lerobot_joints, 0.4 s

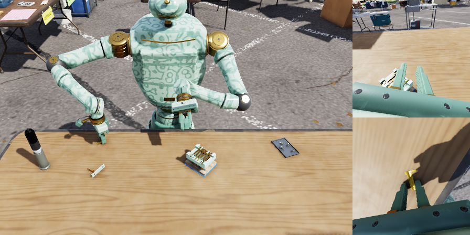R joints 80 71 -97 120 -134 84 85, 389 -331 776, -1 0 -100, -83 -55 1, 19. L joints 59 25 -79 132 32 -133 -72, 493 74 945, 93 3 -35, -7 -96 -27, 22. Torso joints 259. Base. Camera 1357 21 1695, -78 1 -63, 1 100 0
{"right_j1.pos": 80.0, "right_j2.pos": 71.5, "right_j3.pos": -96.7, "right_j4.pos": 120.5, "right_j5.pos": -134.4, "right_j6.pos": 84.3, "right_j7.pos": 84.9, "right_grip.pos": 17, "left_j1.pos": 59.3, "left_j2.pos": 24.8, "left_j3.pos": -78.7, "left_j4.pos": 132.3, "left_j5.pos": 31.8, "left_j6.pos": -133.0, "left_j7.pos": -71.9, "left_grip.pos": 20, "t1.pos": 258.7, "forward.pos": 0.0, "left.pos": 0.0, "turn_left.pos": 0.0}

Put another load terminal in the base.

{"right_j1.pos": 79.2, "right_j2.pos": 71.2, "right_j3.pos": -96.8, "right_j4.pos": 119.8, "right_j5.pos": -134.6, "right_j6.pos": 83.4, "right_j7.pos": 85.1, "right_grip.pos": 18, "left_j1.pos": 59.3, "left_j2.pos": 24.8, "left_j3.pos": -78.7, "left_j4.pos": 132.3, "left_j5.pos": 31.8, "left_j6.pos": -132.9, "left_j7.pos": -71.9, "left_grip.pos": 20, "t1.pos": 258.7, "forward.pos": 0.0, "left.pos": 0.0, "turn_left.pos": 0.0}
